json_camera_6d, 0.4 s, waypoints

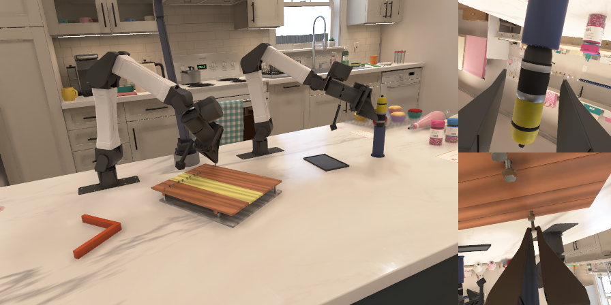R -49 27 1085, 47 51 72, -78 -13 61, 6. L 527 -130 1164, 91 39 -14, 27 -32 91, 55. Camera 412, -7 -95 -30
{"right": {"position": [-0.049, 0.027, 1.085], "rotation": [-0.404, 0.852, -0.333, -0.782, -0.133, 0.609], "gripper": 0.006}, "left": {"position": [0.527, -0.130, 1.164], "rotation": [-0.310, 0.866, 0.393, 0.271, -0.316, 0.909], "gripper": 0.055}}

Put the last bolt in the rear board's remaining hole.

{"right": {"position": [-0.052, 0.023, 1.080], "rotation": [-0.411, 0.851, -0.329, -0.781, -0.143, 0.608], "gripper": 0.004}, "left": {"position": [0.527, -0.130, 1.164], "rotation": [-0.311, 0.865, 0.394, 0.273, -0.316, 0.909], "gripper": 0.055}}
